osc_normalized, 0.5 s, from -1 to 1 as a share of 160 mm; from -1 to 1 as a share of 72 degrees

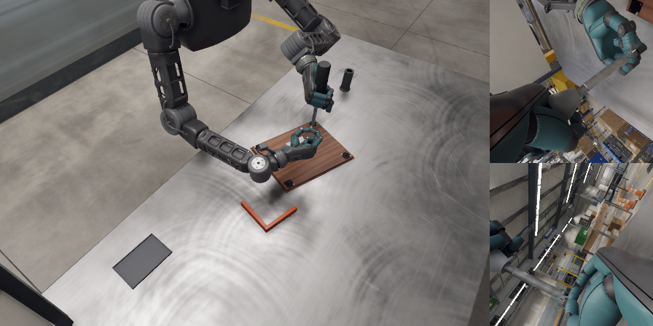R 536 -62 182, -30 92 24, 95 31 2, 0, tips 18 39 106, 19 51 107, 6 45 62, -10 43 56. L 600 -58 316, 94 26 -20, -19 93 30, 0, tips 36 -65 102, 19 -35 72, 6 -34 71, -9 -30 68. Base. Camera 936 -801 962, -45 47 -76, 72 69 0

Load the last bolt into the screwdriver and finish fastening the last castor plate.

[-0.002, -0.001, 0.005, 0.000, 0.000, 0.000, 1.00, 0.000, 0.000, 0.000, 0.000, 0.000, 0.000, 0.000, 0.000, 0.000, 0.000, 0.000, 0.000, -0.013, -0.015, -0.029, -0.003, -0.001, -0.049, 1.00, 0.006, 0.003, -0.007, 0.000, 0.000, 0.000, 0.000, 0.000, 0.000, 0.000, 0.000, 0.000, 0.000, 0.000, 0.000]
